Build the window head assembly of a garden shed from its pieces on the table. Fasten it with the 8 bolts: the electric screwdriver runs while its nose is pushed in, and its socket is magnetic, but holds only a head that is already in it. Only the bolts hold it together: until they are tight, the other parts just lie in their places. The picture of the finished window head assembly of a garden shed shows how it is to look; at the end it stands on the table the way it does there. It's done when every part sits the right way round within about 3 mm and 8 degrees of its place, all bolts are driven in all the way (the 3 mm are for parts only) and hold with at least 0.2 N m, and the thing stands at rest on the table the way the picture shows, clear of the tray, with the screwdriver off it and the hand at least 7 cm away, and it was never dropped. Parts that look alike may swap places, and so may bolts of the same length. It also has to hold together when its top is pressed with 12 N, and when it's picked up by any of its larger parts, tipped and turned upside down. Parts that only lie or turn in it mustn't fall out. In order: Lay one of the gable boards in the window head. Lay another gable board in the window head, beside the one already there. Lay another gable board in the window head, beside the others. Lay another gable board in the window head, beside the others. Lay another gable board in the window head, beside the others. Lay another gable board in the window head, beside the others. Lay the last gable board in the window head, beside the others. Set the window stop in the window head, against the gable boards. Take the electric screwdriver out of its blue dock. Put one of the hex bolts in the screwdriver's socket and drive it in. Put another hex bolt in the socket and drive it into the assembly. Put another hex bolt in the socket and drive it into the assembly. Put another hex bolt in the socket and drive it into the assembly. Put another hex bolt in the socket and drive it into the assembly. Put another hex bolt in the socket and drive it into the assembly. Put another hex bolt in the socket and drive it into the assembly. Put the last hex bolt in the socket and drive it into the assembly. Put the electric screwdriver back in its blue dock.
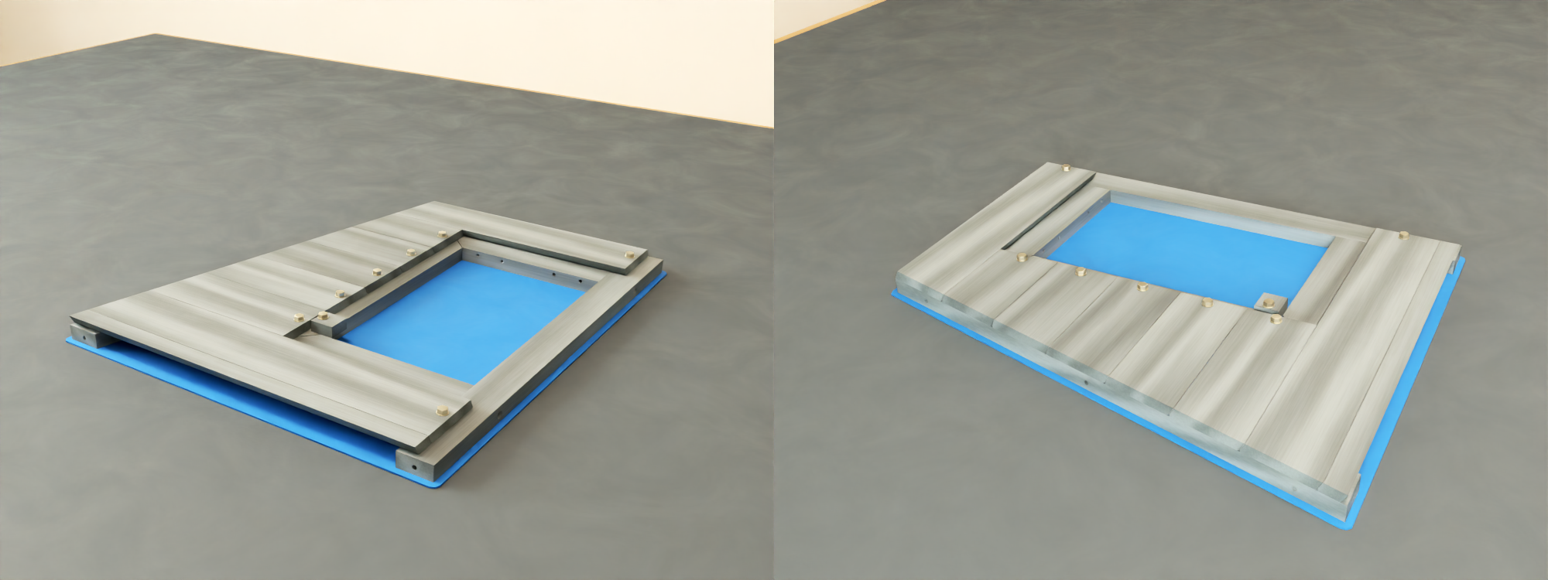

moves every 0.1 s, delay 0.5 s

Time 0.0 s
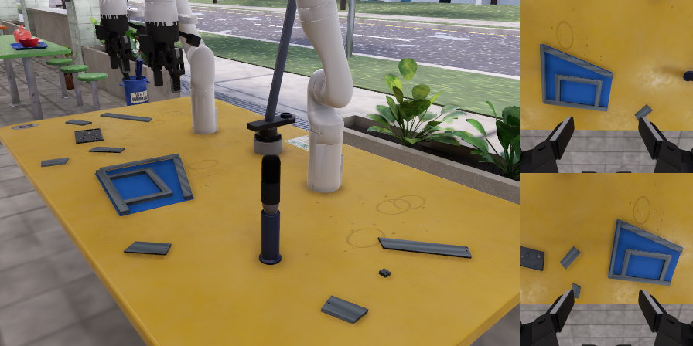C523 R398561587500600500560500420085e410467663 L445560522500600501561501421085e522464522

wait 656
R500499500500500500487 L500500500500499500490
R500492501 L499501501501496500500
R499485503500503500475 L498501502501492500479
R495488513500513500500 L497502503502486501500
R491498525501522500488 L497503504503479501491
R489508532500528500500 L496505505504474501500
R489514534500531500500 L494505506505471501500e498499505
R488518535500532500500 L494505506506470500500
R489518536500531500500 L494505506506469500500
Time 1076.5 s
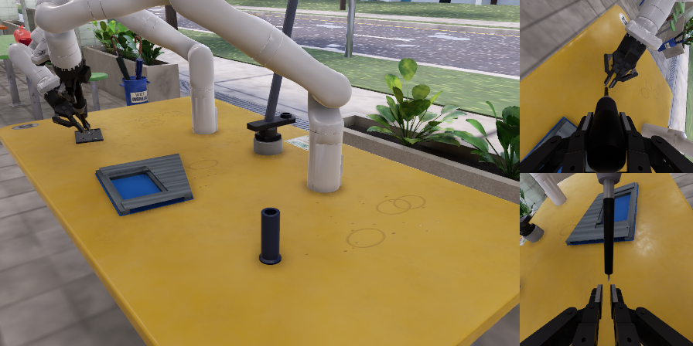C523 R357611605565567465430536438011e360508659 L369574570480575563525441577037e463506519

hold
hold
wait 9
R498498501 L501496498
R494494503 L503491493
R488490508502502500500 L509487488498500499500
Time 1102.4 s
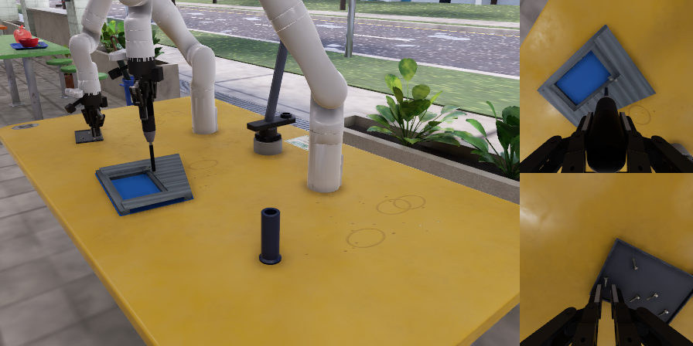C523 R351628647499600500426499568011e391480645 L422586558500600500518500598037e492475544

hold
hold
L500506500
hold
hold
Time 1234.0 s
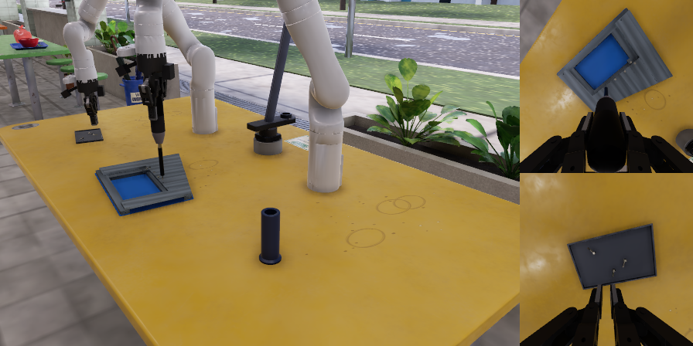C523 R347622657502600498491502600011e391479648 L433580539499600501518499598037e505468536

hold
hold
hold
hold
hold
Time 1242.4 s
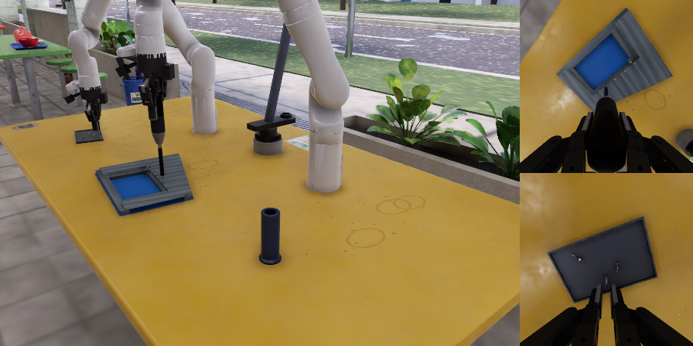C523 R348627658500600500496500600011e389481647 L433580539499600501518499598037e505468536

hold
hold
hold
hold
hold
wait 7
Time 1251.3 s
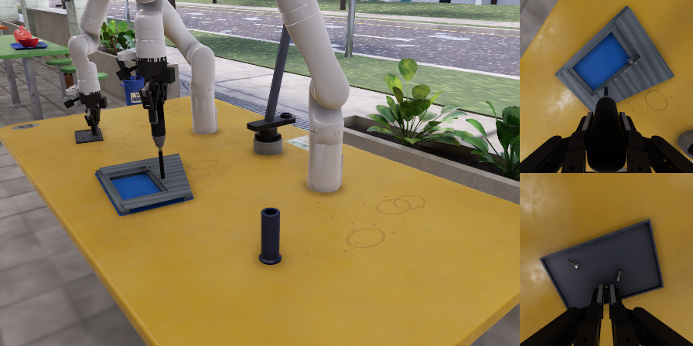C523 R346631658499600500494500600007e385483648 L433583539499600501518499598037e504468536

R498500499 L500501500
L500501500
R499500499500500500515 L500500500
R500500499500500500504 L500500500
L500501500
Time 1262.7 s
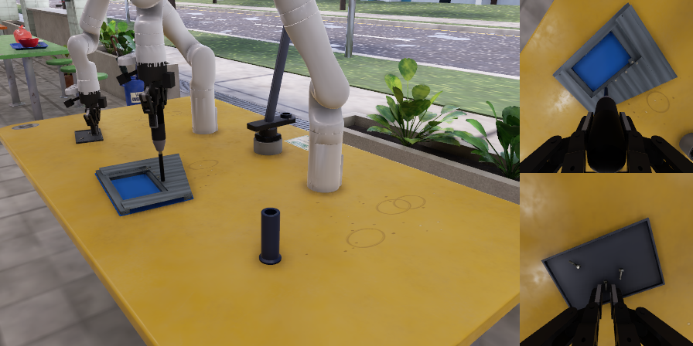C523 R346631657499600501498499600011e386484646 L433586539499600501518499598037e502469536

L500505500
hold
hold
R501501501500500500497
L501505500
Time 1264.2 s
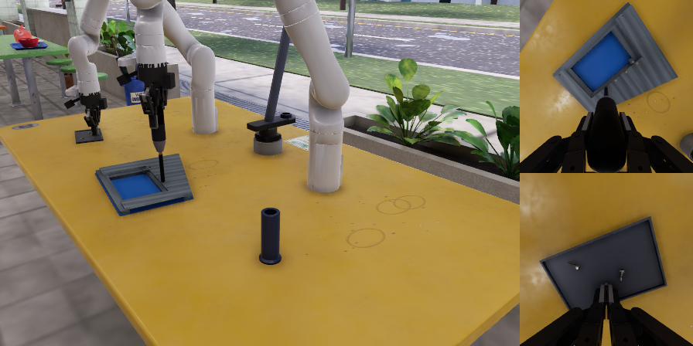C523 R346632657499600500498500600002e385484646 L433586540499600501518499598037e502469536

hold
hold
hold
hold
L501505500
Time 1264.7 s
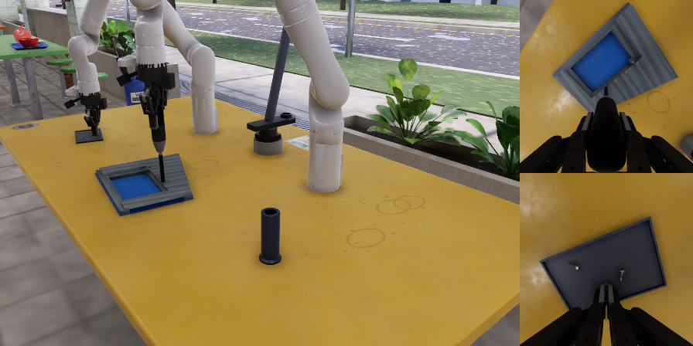C523 R346632657499600500498500600002e385484646 L433586540499600501518499598037e502469536

hold
hold
R500494500
R501486499500498500500 L500505500
R501480492498491498500
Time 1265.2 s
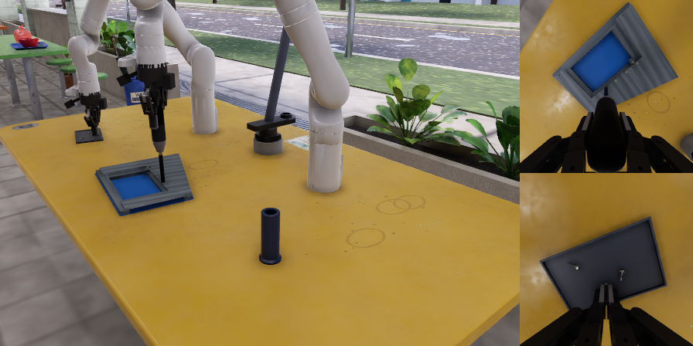C523 R346632657499600500498500600002e385484646 L433587540499600501518499598037e502469536

R503480485496483494500
R505484479494475491500
R506489475493471491500
R506494473491469491500
R505494473489469491500 L501505500
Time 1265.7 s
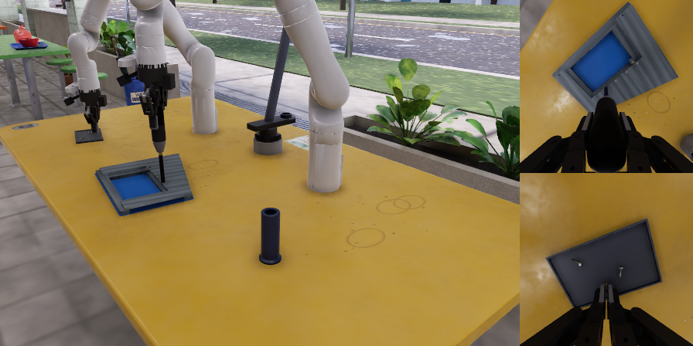C523 R347627656500600499493501600002e389481647 L433587540499600501518499598037e502469536

R505494473487470491500
R506494472486470492500
R506495473485470493500e481514509
R506494473484471494500
R506494474482472494500
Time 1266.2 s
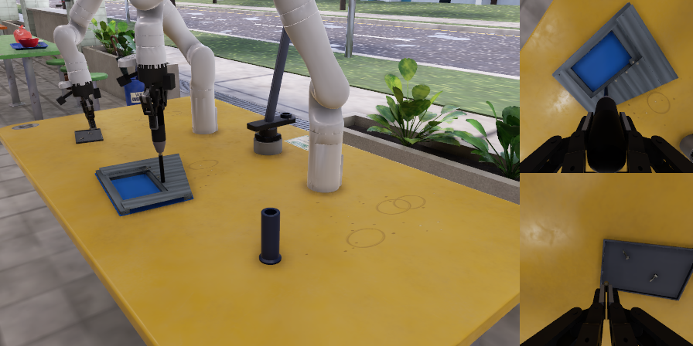C523 R350621643518598490445519582002e385482652 L433587540499600501518499598037e502469536

R507493474481472494500
R507494474480473495500
R507494473479474496500
R506494474478475497500
R506493473478476497500
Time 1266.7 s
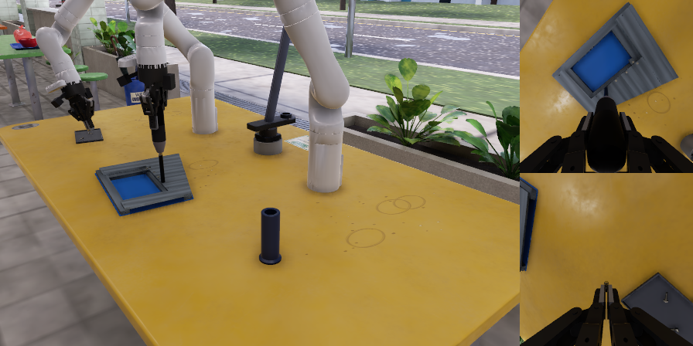C523 R353617629538590480416543533002e376489658 L433587540499600501518499598037e502469536

R505494475479479498500
R505495478480482498500
R503496483484486498500
R503497486487489499500
R502498491491493500500
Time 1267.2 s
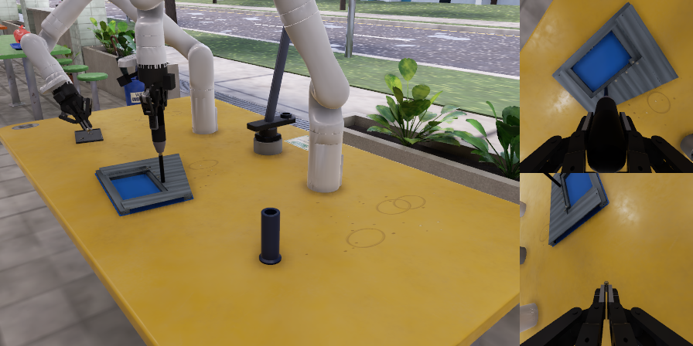C523 R356613615555578470417548472002e365500664 L433587540499600501518499598037e502469536

R501499494494496499500
R500499497497498499500
hold
hold
R500500500
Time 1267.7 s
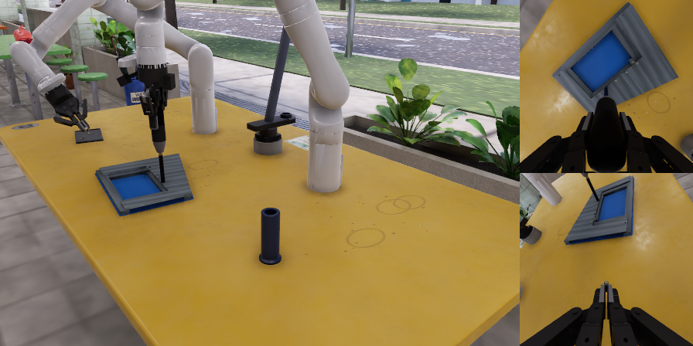C523 R358611606564568466429537441002e359508666 L433587540499600501518499598037e502469536

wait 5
L501502500
L501498500
L501497500500499500500
L500498500500498500500
L500497500500498499500
L500496500500498499500
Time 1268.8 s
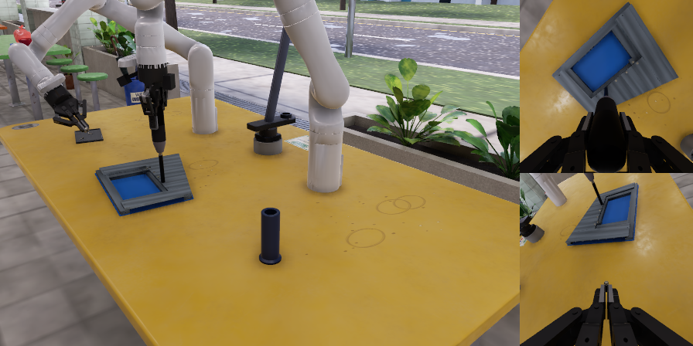C523 R357611605566567465430536438002e358510666 L433587540499600501518499598037e502469536

L500494500500498500500
L500493500
L499493500500499499500
L500494500
L500493500
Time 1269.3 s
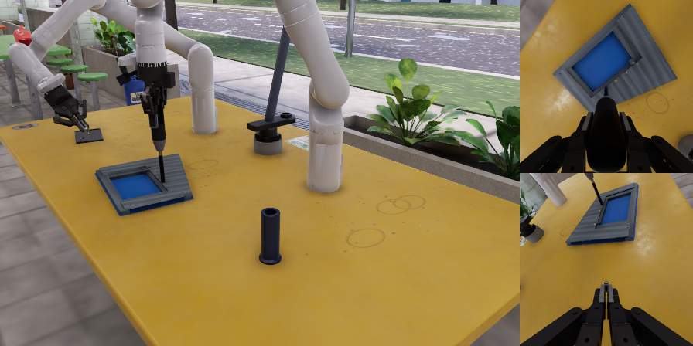C523 R357611605566567465430536438002e358510666 L433586539499600501516499599037e503469536

L500493501
L499495501
hold
hold
hold
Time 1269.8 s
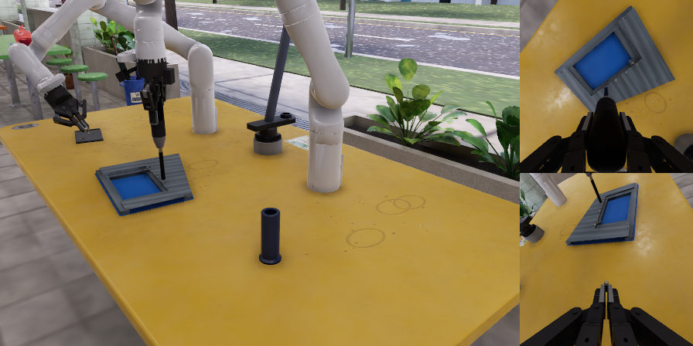C523 R357611605566567465430536438002e358510666 L433583539499600501514499599037e504468536

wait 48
L500496500
L499489500500499500500
L493483503502497501500
L480483508507490502500
L467487513511484502500
L457491517514479501500
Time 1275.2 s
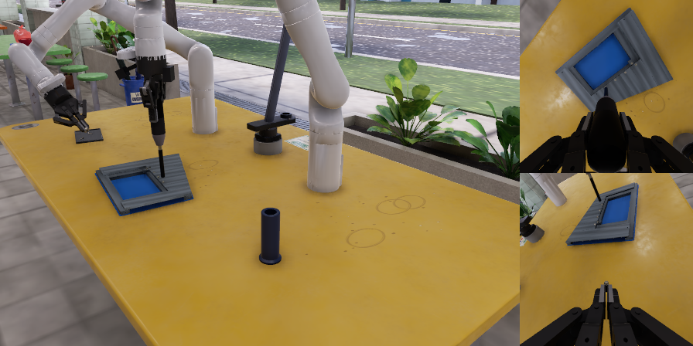C523 R357611605566567465430536438002e358510666 L433582540499600501514499599037e504468536

L453493519516477501500
L451493519517477500500
L451493518518477499500
L451493519519477498500
L451493520519478497500
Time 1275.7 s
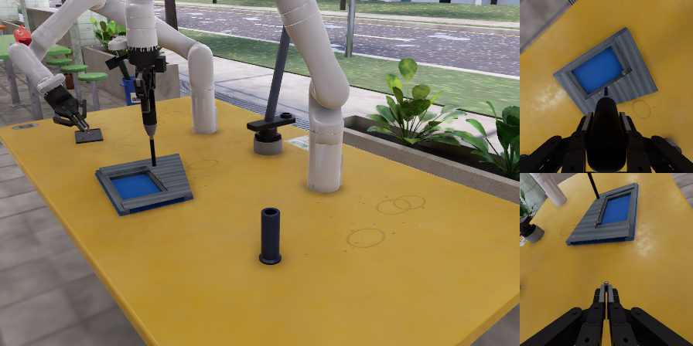C523 R357611605565567465430536438002e358510666 L423575544496599512497488599037e498471534

L452493519519479495500
L452493520519479494500
L454495519519481494500
L459497519517484494500
L469503517512488496500
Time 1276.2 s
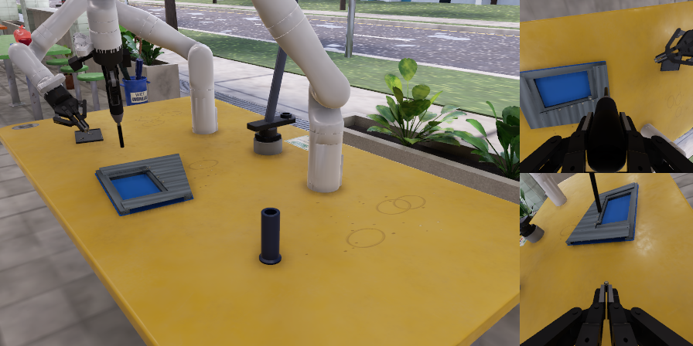C523 R357611605565567465430536438002e358510666 L397571555488591539456459580037e481484528

L479508518508493498500
L488509515
L495508509501499500500
L499503504
hold
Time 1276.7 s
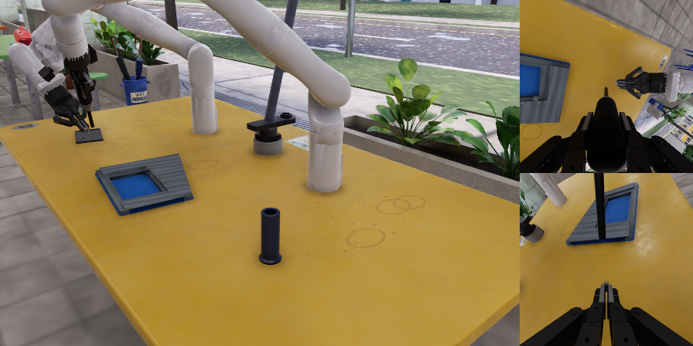C523 R357611605565567465430536438002e358510666 L373569565482577561429447545037e465501524

hold
hold
hold
hold
hold
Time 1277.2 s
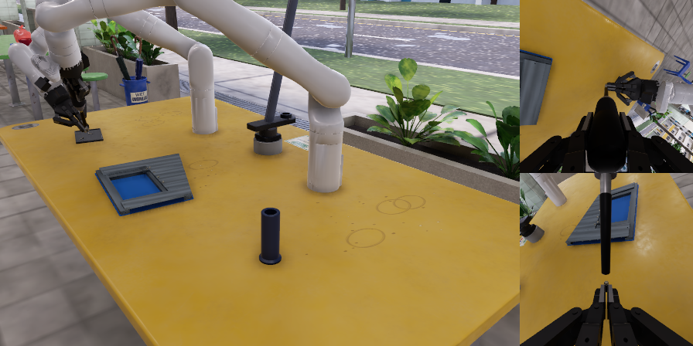C523 R357611605566567465430536438002e358510666 L369574570480574564426446540037e462504525

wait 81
L500501501
L499503503
L499504504
L499503504
R500499500 L499502502
L500502502
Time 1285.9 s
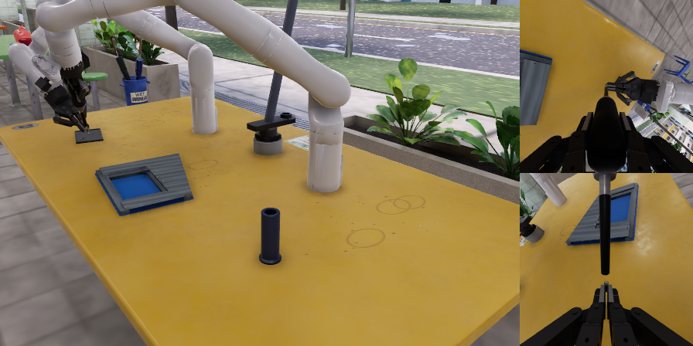C523 R357611605566567465430536438002e358510666 L369574570480574564426446540037e463504525

L500502501
L500501501
L499500501
L499501502
hold
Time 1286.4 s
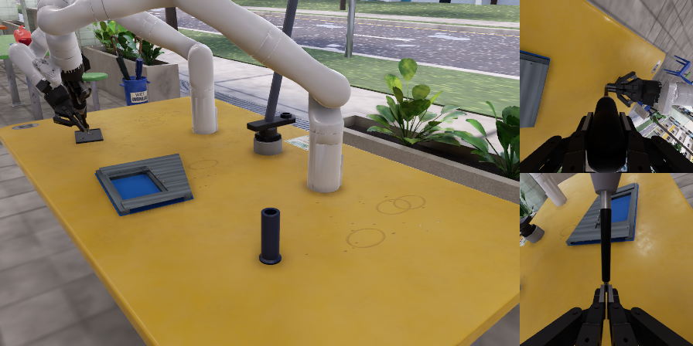C523 R357611605566567465430536438002e358510666 L369576572480574564426446540037e462505526

hold
hold
hold
hold
hold
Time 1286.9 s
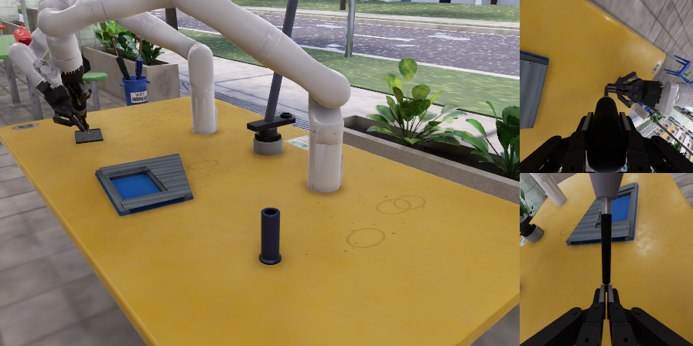C523 R357611606565567465430536438002e358510666 L368577572480574564426446540037e462505526

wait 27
L500500501500503503500
L500500501498509508500
L499500502497513511500
L499501502497515513500
L500501502497515513500
L500501501497515513500
L500501502496514513500
L500501502497514513500
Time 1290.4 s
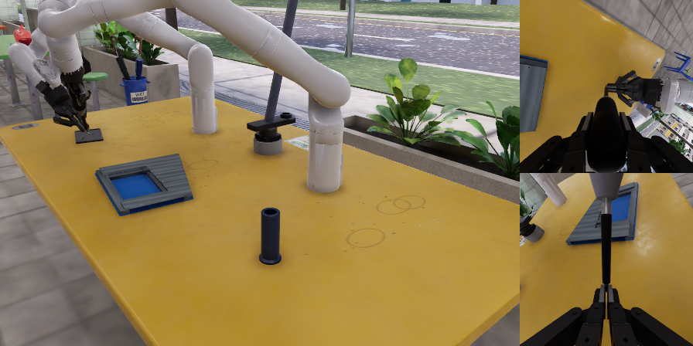C523 R357611606565567465430536438002e358510666 L368577572480574564434442547037e461505525

L500500501496515513500
L499500501496515512500
L500500501497514512500
L500501500497514513500
R500499499 L500500501497515513500
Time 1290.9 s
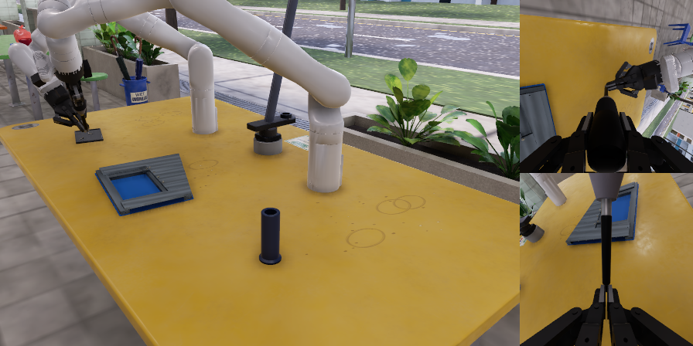C523 R357611606565567465430536439002e358510666 L368577573479574564464433565037e462505523

L500500501496515512500
L500500501496514512500
L500500501497514513500
L500500501498510509500
L500501501500502502500
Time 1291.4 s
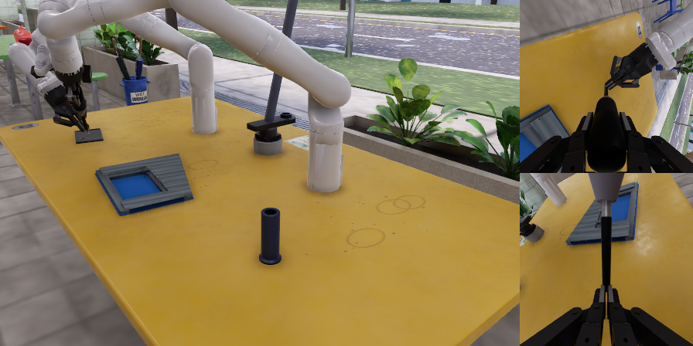C523 R357611606565567465430536438002e358510666 L368577573479573565496433574037e462506522

L500500501501498498500
L500500501501498498500
hold
hold
hold
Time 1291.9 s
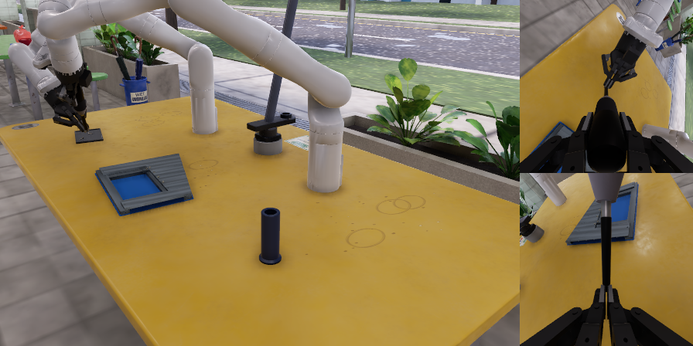C523 R357611606565567465430536438002e358510666 L368577573480573565529441575037e462507520

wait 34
R500499499500500500505
R500500499
hold
hold
L499499500500499500500
R501499500
hold
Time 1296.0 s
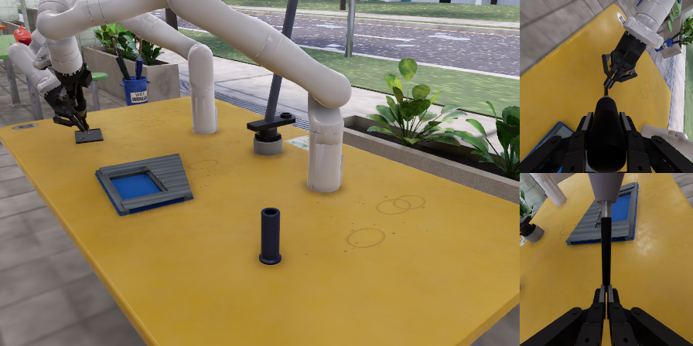C523 R357611605565567465430536439002e358510666 L368577573480573565526440576037e462507520

R497496502 L501496497
R492492505 L503490492
R485488512504504500500 L511485483498500499500
R481488519510509500500 L521485478495500498500
R483492525516515501500 L532490476491500498500
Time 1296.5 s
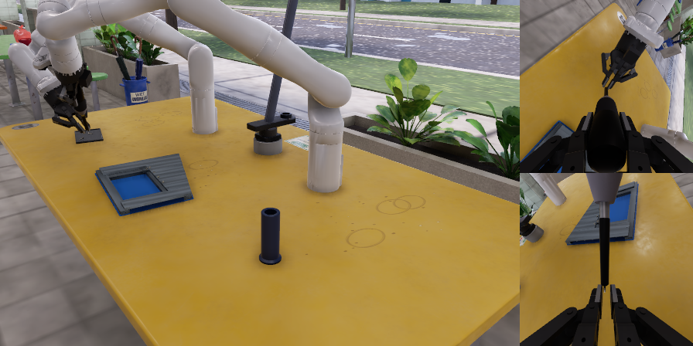C523 R357611605565567465430536438011e358510666 L368577573480573565526440576037e461507521

R490501527521520501500 L540496475488500497500
R494507528524523501500 L545500474487500495500
R495509528524524502500 L546500474487500495500e531467514
R494508528523526503500e521476489 L547500475487500495500
R495508528522527503500 L547500475486501496500
